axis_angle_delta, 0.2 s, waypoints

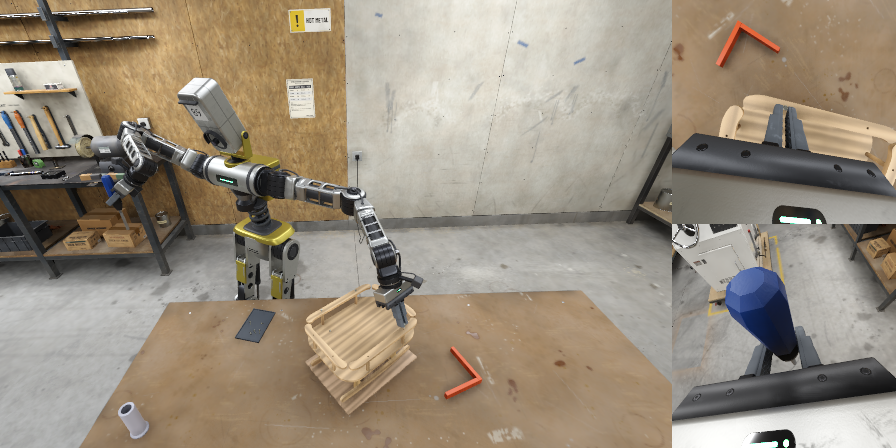R 403 -305 438, 43 -67 -60, -84 -54 0, 32. L 233 799 219, 12 37 -92, 95 -31 0, 6. Base. Camera 880 1003 944, -72 -47 -51, -52 85 -4

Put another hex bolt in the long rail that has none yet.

right position: 0.0 0.0 0.1; rotation: -0.75 -0.66 0.06 0.1; gripper: 2.2
left position: 0.0 0.0 -0.1; rotation: 0.38 -0.92 -0.06 0.2; gripper: 0.0
base: 0.0 0.0 0.0
